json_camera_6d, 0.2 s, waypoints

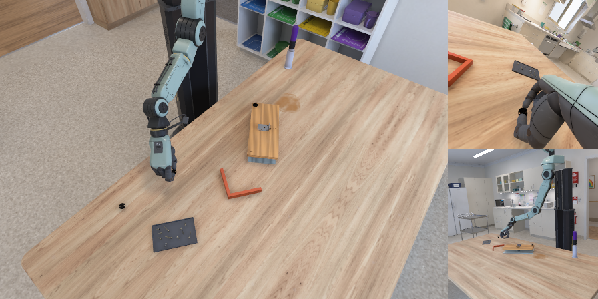R -199 91 1097, 15 63 77, -7 78 -62, 7, tips 22 37 129, 24 73 131, 8 53 82, -13 50 73. Base. Camera 945, 0 -63 -78
{"arm": {"position": [-0.199, 0.091, 1.097], "rotation": [0.987, -0.038, -0.158, -0.070, 0.779, -0.623], "gripper": 0.007, "thumb": [0.022, 0.037, 0.129], "index": [0.024, 0.073, 0.131], "middle": [0.008, 0.053, 0.082], "ring": [-0.013, 0.050, 0.073]}, "base": [0.000, 0.000, 0.000]}

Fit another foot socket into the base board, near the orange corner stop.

{"arm": {"position": [-0.138, 0.076, 1.096], "rotation": [0.963, -0.267, 0.018, 0.222, 0.759, -0.612], "gripper": 0.000, "thumb": [0.022, 0.039, 0.128], "index": [0.024, 0.070, 0.130], "middle": [0.008, 0.052, 0.083], "ring": [-0.013, 0.050, 0.073]}, "base": [0.001, 0.000, 0.000]}
